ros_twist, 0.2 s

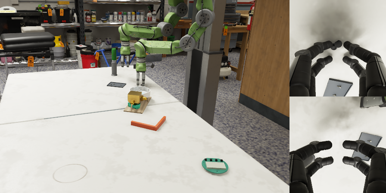R 407 -165 861, -1 0 -100, 35 93 0, 18, tips 18 -17 130, 18 17 130, -18 17 131, -18 -17 131. L 342 -29 777, 0 0 -100, 33 94 0, 22, tips 18 19 147, 18 -19 147, -18 -19 147, -18 19 147. Base. Camera 949 1574 1355, -35 -86 -37, -93 36 3

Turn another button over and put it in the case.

right_twist: {linear: {x: 0.000, y: 0.000, z: 0.000}, angular: {x: 0.00, y: 0.00, z: 0.00}}
right_gripper: {position: 0.018}
right_thumb: {thumb_x: 0.000, thumb_y: 0.000, thumb_z: 0.000}
right_index: {index_x: 0.000, index_y: 0.000, index_z: 0.000}
right_middle: {middle_x: 0.000, middle_y: 0.000, middle_z: 0.000}
right_ring: {ring_x: 0.000, ring_y: 0.000, ring_z: 0.000}
left_twist: {linear: {x: 0.000, y: 0.000, z: 0.000}, angular: {x: 0.00, y: 0.00, z: 0.00}}
left_gripper: {position: 0.018}
left_thumb: {thumb_x: 0.000, thumb_y: -0.016, thumb_z: 0.000}
left_index: {index_x: 0.000, index_y: 0.015, index_z: 0.000}
left_middle: {middle_x: 0.000, middle_y: 0.014, middle_z: -0.002}
left_ring: {ring_x: 0.000, ring_y: -0.012, ring_z: -0.001}
cmd_vel: {linear: {x: 0.000, y: 0.000}, angular: {z: 0.00}}
